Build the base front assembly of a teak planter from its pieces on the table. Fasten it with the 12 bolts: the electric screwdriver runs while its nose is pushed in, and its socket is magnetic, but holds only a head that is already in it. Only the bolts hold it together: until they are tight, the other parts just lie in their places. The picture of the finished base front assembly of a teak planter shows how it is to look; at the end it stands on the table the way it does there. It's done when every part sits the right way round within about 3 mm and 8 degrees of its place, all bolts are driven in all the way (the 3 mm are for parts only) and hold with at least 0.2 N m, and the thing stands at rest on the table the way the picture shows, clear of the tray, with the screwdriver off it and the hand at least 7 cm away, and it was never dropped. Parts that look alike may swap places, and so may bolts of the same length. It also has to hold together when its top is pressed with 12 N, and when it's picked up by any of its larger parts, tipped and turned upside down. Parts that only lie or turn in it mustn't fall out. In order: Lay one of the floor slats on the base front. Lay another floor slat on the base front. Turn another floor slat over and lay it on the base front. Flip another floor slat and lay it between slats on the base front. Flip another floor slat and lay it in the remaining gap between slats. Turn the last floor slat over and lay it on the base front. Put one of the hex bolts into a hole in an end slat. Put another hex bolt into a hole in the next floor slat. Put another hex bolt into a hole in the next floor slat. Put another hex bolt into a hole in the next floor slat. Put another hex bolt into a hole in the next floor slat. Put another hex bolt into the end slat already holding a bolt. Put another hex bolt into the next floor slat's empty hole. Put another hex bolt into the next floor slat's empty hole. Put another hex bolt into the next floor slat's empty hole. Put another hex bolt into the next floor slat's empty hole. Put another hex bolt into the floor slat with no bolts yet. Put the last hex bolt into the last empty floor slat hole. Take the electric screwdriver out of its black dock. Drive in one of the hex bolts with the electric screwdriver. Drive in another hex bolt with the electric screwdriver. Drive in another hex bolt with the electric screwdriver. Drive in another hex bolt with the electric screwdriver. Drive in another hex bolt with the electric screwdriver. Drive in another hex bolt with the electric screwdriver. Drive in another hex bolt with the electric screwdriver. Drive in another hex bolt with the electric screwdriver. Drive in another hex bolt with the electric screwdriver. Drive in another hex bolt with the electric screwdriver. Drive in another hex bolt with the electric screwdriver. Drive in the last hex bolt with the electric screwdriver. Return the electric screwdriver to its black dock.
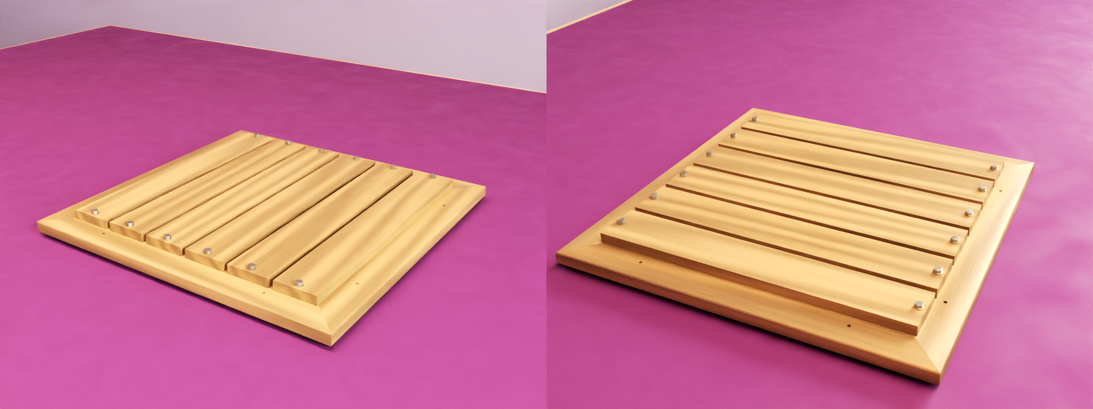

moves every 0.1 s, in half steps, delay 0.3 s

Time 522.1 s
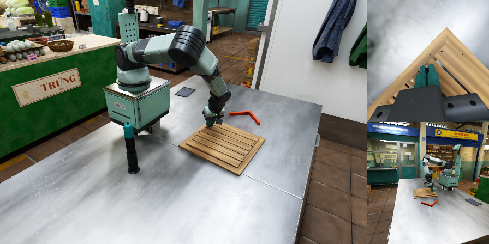C531 R538652492490594534595498531006e504539431

hold
R500504500
hold
hold
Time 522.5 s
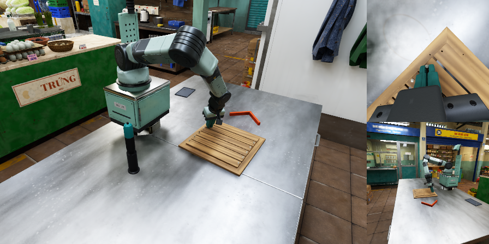C531 R538653492490594534595499531006e505540431

hold
Re518474530
hold
hold
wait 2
